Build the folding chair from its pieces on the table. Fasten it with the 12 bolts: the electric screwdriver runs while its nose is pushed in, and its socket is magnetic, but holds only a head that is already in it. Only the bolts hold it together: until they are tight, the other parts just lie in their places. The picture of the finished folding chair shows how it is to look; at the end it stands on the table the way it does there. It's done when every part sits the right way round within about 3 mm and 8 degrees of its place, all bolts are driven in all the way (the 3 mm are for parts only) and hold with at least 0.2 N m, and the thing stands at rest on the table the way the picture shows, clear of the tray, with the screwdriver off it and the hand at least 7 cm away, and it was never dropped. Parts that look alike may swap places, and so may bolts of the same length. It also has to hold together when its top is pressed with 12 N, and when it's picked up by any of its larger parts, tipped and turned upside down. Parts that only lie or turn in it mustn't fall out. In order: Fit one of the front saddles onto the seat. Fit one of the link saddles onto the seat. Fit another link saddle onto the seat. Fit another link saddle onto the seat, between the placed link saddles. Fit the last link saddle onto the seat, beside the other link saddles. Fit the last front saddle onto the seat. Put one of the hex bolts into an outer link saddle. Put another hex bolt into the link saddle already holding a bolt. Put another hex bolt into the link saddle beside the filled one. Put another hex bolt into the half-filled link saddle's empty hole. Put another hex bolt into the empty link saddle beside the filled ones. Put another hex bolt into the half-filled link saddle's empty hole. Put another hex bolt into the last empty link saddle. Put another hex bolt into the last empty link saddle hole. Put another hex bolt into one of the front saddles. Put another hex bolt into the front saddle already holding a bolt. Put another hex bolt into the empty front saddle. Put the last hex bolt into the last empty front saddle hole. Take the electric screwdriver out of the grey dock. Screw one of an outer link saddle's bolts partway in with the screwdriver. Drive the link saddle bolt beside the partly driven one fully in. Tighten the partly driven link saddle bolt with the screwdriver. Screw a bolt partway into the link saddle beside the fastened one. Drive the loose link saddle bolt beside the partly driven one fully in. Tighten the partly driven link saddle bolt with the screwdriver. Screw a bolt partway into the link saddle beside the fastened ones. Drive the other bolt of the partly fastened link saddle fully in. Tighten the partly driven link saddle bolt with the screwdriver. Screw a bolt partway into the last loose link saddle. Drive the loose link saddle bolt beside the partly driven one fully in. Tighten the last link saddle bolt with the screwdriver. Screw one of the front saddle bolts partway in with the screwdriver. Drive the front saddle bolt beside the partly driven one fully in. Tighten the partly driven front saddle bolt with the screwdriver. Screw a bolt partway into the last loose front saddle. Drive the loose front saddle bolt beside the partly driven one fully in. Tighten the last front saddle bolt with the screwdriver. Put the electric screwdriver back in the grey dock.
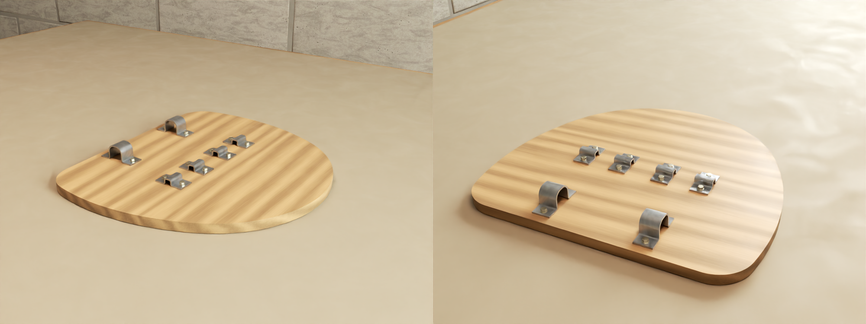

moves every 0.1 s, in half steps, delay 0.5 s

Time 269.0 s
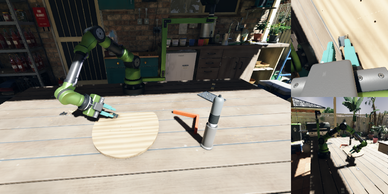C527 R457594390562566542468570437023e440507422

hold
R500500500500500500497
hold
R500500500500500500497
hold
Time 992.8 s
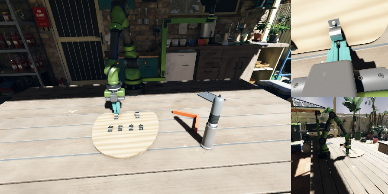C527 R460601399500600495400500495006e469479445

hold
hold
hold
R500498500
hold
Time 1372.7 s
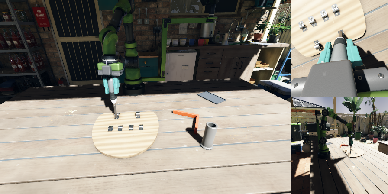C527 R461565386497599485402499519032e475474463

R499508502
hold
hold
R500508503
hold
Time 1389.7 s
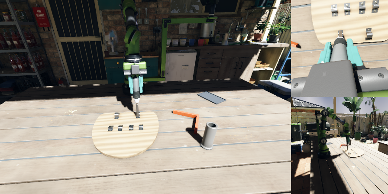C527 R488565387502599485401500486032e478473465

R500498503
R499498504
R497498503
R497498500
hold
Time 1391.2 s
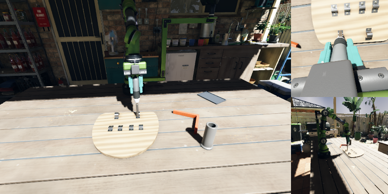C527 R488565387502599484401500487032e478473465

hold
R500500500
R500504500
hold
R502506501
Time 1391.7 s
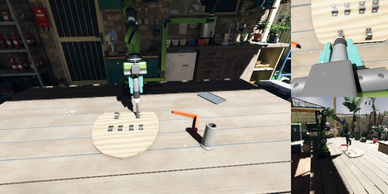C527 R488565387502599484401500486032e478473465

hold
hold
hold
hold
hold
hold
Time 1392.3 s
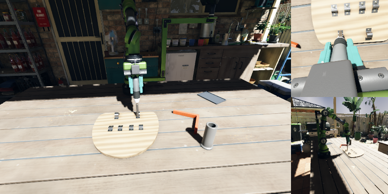C527 R488565387502599485401500486032e478473465

hold
hold
R500502500
R500500500
R499500502
hold
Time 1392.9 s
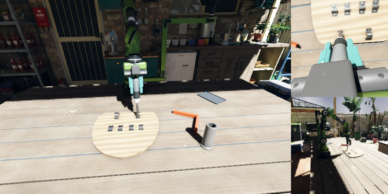C527 R488565387502599485401500486032e478473465

hold
hold
hold
hold
hold
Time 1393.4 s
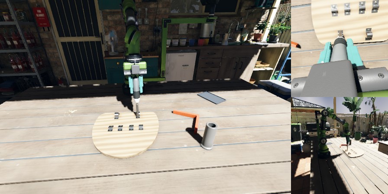C527 R488565387502599484401500486032e478473465

hold
hold
R500500500503498500500
R500500500501494498500
R502498501500494500500
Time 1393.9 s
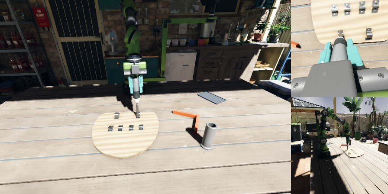C527 R488565387502599484401500486032e478473465

R502496501500494500500
R502492501502494501500
R502488501501494498500
R502486501
R498488499500498500500
hold
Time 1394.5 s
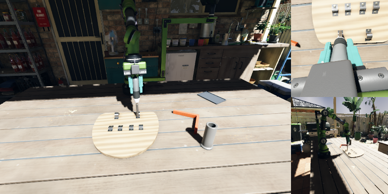C527 R488565387503599484401500483032e478473465

hold
hold
hold
hold
R500496500
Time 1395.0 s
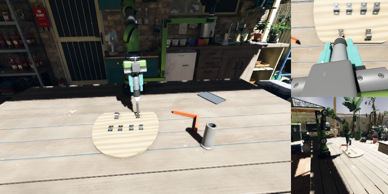C527 R488563387504599485402500479032e477473466

R500494500
R501492498
R502486501
R502480501
R501480511499504502500
R500486530500508503500
R498496541502510501500
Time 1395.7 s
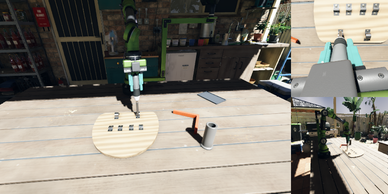C527 R488562387504599485402500479032e477473466

R497504540500510500500
R497510527
R499516513500502500500
R499516504
R499512502
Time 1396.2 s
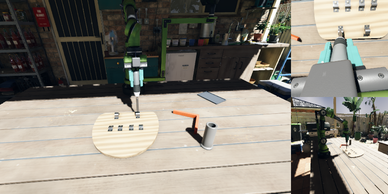C527 R488559393502599485401499484032e477473473

R499506502
R500502500
hold
hold
hold
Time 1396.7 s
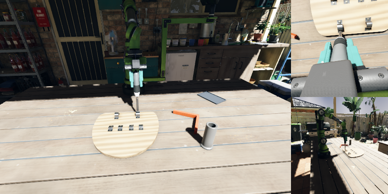C527 R488562396501599484401499487032e477473475

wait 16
R500502500
R499506502
R499508502501500498500
R500506500
R500504500
R500504500
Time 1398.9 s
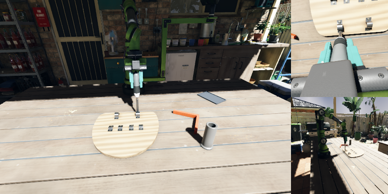C527 R488563396501599484401499487032e477473475

hold
R497502500
hold
hold
hold
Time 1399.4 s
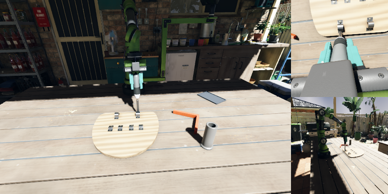C527 R488564396503599485401501486032e477473474

hold
hold
R500502500
R509502502499500510500
R523502504498500520500
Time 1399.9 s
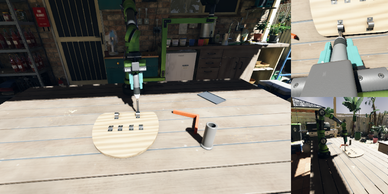C527 R488564396503599485401501487032e477473474

R532504506496500526500
R534504506497500527500
R534508506497500527500
R536510505496500526500
R527510503495500517500
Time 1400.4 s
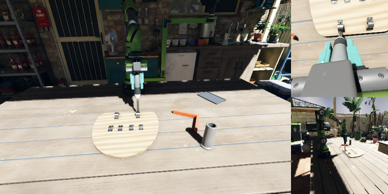C527 R490564397497599484401494487032e478473474

R511508502499500507500
R502508501
hold
hold
R498504499
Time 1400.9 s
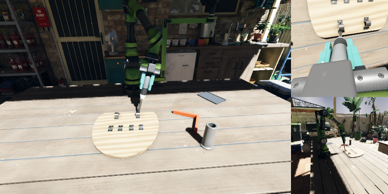C527 R499567398472594480406470488032e480473468

R491500498504500490500
R479494497504500480500
R467492498503500473500
R464494498504500471500
R466496497505500473500
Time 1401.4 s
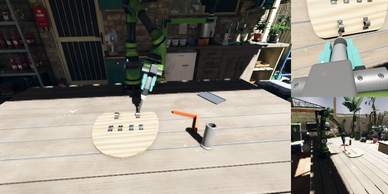C527 R499567398472594480406469487032e481473467

R467498498505500473500
R477500499503502481500
R490500499502502491500
hold
hold
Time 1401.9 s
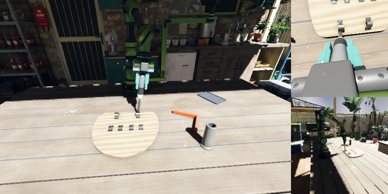C527 R491565397493598483401491486032e478473473

hold
hold
hold
hold
hold
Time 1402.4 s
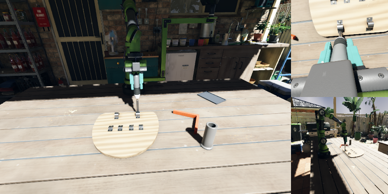C527 R488565396501599484401499487032e477473474

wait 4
R500504500
R498506499
R498508499
hold
hold
R500506500
hold
R500508500
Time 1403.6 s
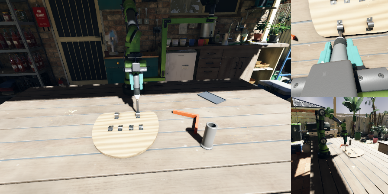C527 R488565396502599485401500487032e477473473

hold
hold
hold
hold
R499508502
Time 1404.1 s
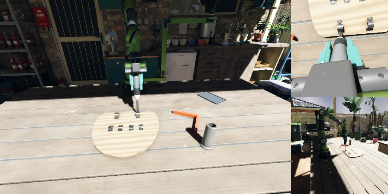C527 R488566396502599485401500487032e477473473

hold
hold
R500506500
hold
R500508500
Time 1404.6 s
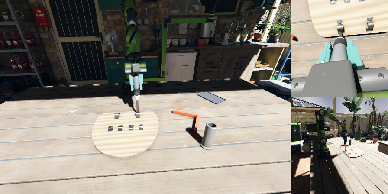C527 R488566396502599485401500487032e477473473

hold
hold
hold
hold
R500508500
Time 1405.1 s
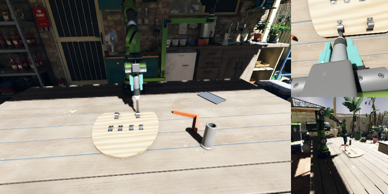C527 R488566396502599485401500487032e477473473

hold
hold
hold
R500508500
hold
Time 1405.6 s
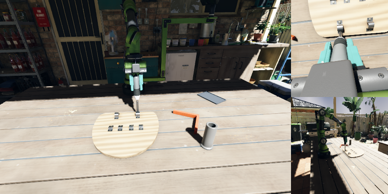C527 R488566396502599485401500487032e477473473

hold
hold
hold
R500508503
hold
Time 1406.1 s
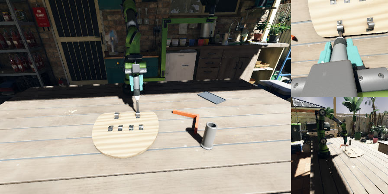C527 R488567396502599485401500487032e477473473

hold
R500508500
hold
hold
hold
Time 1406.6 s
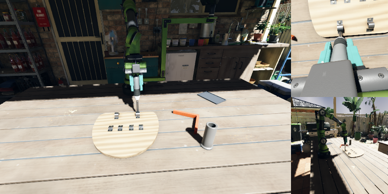C527 R488567396502599484401500487032e477473473

hold
hold
hold
hold
R500506500
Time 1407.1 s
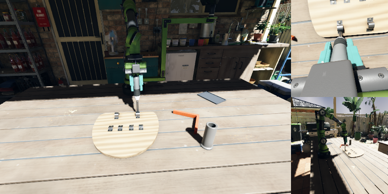C527 R488567396502599485401500487032e477473473

R500504500500496500500
R500500500500494500500
R500496500500494500500
R500494500500492500500
R499492502
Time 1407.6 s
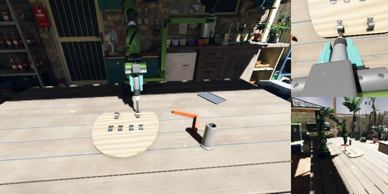C527 R488567396502599485401500487032e477473473

R499488502500496500500
R500486500
R500490500500498500500
hold
hold
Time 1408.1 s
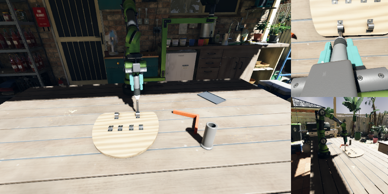C527 R488566396502599485402499481032e477473473

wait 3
R500496500
R500494500
R500488500
R500480500
R500474497
R500478479501504498500
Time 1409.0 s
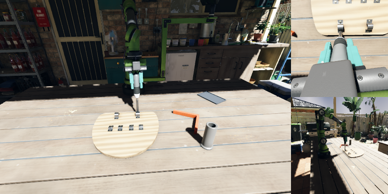C527 R488564397503599485402499480032e477473474

R500486460500508500500
R500496455500510500500
R500504460498508499500
R500512476498506499500
R499518492
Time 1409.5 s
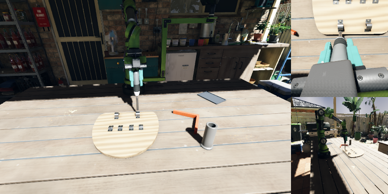C527 R488559395503599485402500481032e477473475

R500516500
R500512500
hold
hold
hold
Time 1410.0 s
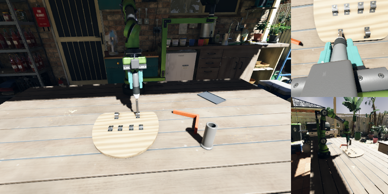C527 R488561387502599485401500487032e477473466

hold
hold
hold
hold
hold
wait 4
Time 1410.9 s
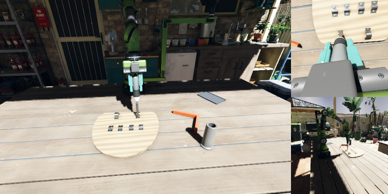C527 R488563387502599485401500487032e478473466

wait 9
R500500500
R502506501502500501500
R502510504
R502510504
R500506500
hold
hold
R503502500
R503500500
R503500503
R500500503
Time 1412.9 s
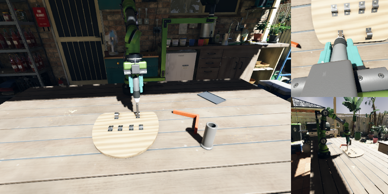C527 R488565387502599485401500487032e478473465

R499500504
R497500503
R497500500
hold
R498502499
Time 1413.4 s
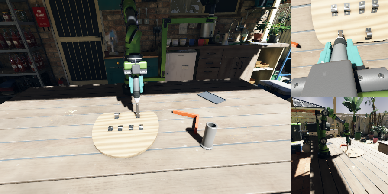C527 R488565387501599485401499487032e478473465

R501502498
hold
R502500501
hold
hold
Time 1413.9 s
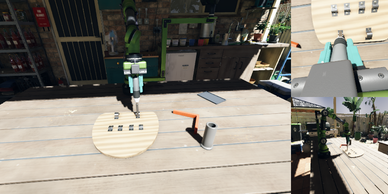C527 R488565387502599485401500487032e478473465

hold
hold
hold
hold
R500504500
